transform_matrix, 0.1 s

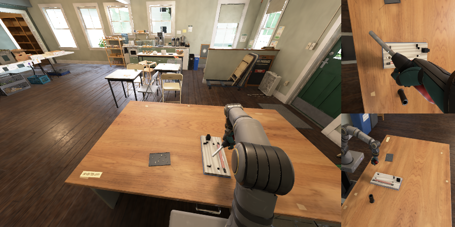R 429 -110 237, -53 -55 -65, 57 34 -75, 0, tips 29 54 87, 16 29 63, 5 28 61. Base. Camera 26 170 733, 80 11 -59, 13 -99 0
matrix: -0.628 0.566 -0.534 0.429 0.767 0.336 -0.546 -0.110 -0.130 -0.752 -0.646 0.237; gripper: 0.000; thumb: 0.029 0.054 0.087; index: 0.016 0.029 0.063; middle: 0.005 0.028 0.061
base: 0.000 0.000 0.000

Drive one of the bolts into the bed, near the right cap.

matrix: -0.715 0.423 -0.556 0.422 0.679 0.607 -0.412 -0.050 0.163 -0.672 -0.722 0.226; thumb: 0.027 0.064 0.079; index: 0.017 0.036 0.041; middle: 0.005 0.038 0.041
